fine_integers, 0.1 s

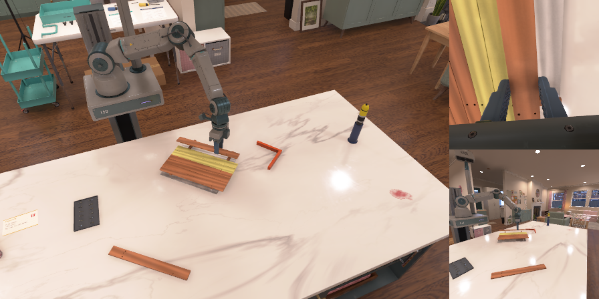R 518 373 76, 8 -9 -99, -69 71 -12, 35. Base. Camera 1443 33 1047, -66 26 -70, 38 92 -1
51783,37300,7578,-11681,28652,-1785,3484,0,0,0

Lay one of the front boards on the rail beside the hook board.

51957,37675,6259,-11595,28610,-1714,2999,-10,0,-6
